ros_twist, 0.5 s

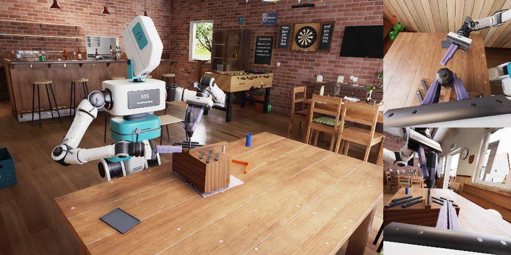R 481 -21 991, 42 90 -7, 91 -42 0, 2. L 446 70 1071, 14 -56 -82, -97 -26 1, 34. Base. Camera 1385 -744 1457, -72 63 -30, 65 76 4

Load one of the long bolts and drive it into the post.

right_twist: {linear: {x: 0.000, y: 0.000, z: 0.000}, angular: {x: 0.00, y: 0.00, z: 0.00}}
right_gripper: {position: 0.000}
left_twist: {linear: {x: 0.000, y: 0.000, z: -0.002}, angular: {x: 0.00, y: 0.00, z: 0.00}}
left_gripper: {position: 0.024}
cmd_vel: {linear: {x: 0.000, y: 0.000}, angular: {z: 0.000}}
